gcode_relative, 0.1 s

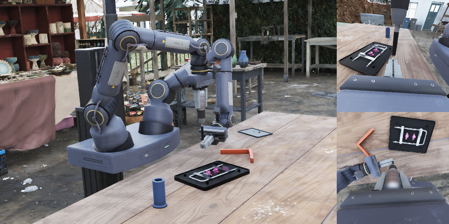R 372 45 243, 1 0 -100, -6 -100 0, 35. L 372 55 72, 9 -97 -25, -100 -9 0, 2. Base. Camera 1277 -1398 583, -58 79 -21, 81 58 -6

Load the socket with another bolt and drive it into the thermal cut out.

T1 G91 G1 X-0.1 Y-0.2 Z-2.4 A0.0 B0.0 C-4.4 S0.0
T2 G91 G1 X0.0 Y0.0 Z0.0 A0.0 B0.0 C0.0 S0.3
